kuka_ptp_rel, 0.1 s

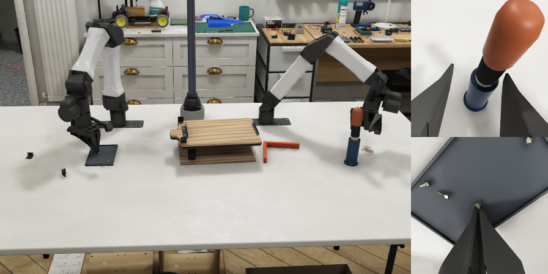R joints -22 0 130 50 88 100, 311 -349 15, 1 4 -100, 85 -53 -1, 2. L joints -61 34 89 61 27 85, 400 563 132, 77 -45 -45, -52 -86 -2, 56. Camera 1876 -40 835, -90 5 -44, 5 100 0

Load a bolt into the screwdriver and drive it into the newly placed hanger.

R: GRIP(0.0)
L: PTP_REL {A1 1.06, A2 0.31, A3 -0.29, A4 0.45, A5 -0.26, A6 -0.96}
L: GRIP(50.5)
